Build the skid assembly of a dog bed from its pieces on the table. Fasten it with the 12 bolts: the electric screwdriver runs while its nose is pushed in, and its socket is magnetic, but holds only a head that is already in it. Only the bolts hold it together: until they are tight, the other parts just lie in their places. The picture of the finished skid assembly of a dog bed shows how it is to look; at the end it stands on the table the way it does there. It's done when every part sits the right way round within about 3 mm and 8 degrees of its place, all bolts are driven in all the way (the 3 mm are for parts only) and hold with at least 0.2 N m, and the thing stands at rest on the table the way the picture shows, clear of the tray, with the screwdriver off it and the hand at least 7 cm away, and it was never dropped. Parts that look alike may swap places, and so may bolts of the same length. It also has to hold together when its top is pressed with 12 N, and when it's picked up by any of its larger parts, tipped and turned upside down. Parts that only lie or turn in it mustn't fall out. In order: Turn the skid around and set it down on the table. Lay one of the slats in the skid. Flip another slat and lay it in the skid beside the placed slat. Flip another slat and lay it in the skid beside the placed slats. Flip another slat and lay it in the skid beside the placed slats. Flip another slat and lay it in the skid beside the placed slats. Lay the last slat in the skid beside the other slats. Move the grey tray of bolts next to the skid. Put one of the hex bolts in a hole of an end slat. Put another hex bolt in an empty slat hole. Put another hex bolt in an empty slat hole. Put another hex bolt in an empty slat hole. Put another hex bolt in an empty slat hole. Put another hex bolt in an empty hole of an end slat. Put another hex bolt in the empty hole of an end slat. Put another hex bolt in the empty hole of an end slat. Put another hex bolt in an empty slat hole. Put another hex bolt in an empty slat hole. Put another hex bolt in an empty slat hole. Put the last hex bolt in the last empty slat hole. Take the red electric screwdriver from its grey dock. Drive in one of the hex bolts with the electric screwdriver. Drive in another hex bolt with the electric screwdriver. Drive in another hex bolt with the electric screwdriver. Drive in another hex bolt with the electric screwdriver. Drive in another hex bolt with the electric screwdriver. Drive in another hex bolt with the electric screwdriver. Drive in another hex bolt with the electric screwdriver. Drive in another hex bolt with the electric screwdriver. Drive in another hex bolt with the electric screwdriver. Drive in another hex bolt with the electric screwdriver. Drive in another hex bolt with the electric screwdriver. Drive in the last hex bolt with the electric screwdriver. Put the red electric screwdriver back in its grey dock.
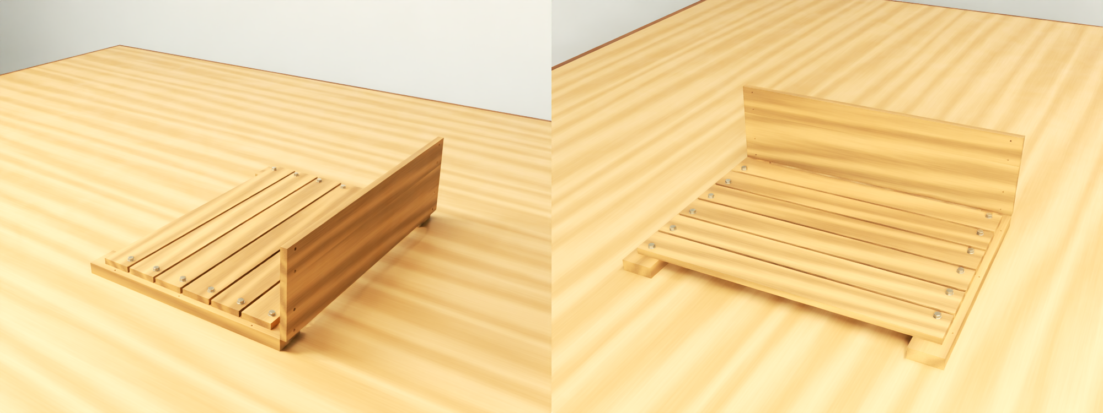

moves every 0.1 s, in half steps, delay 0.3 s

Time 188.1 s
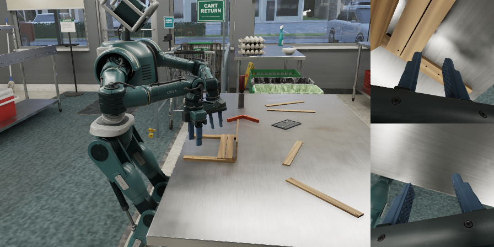C518 R504617551500600500538500408056e439564512 L531637657513599502404513474032e511575732

L490478597498470506500e448474579
L489476599498470506505
L490474597498470506500
L487476597498470506505
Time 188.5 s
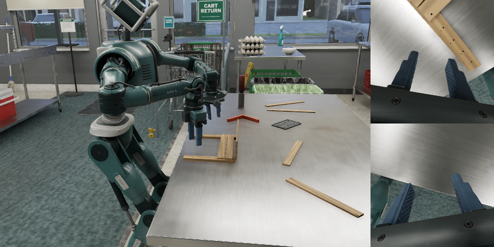C518 R504617551500600500538500408056e439564512 L529631679508600503413508452042e501570750

L490474597498470506500
L491476593496472505503
L493480579497476503500
L495484561499480502500
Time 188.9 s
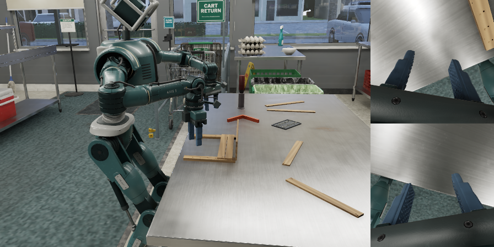C518 R504617551500600500538500408056e439564512 L527626700503600502426503433052e485564765

L497492534499488502500
L499498510
hold
hold
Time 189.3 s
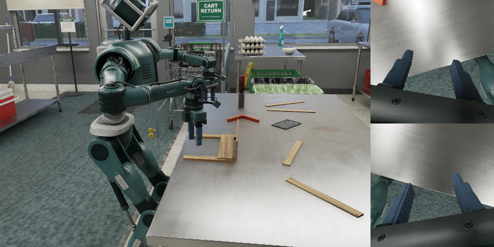C518 R504617551500600500538500408056e439564512 L526621716501600500439500421055e475561772

hold
hold
hold
B500500505
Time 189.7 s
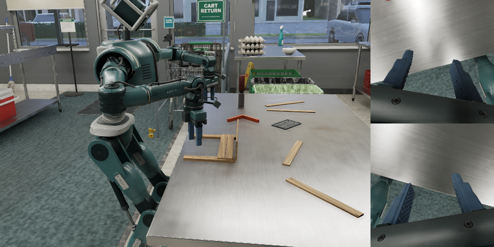C518 R504617551500600500538500408056e439564512 L526621716501600500439500421055e475561772

B501501513
B501502523
B501502532
B501503540
B502503547
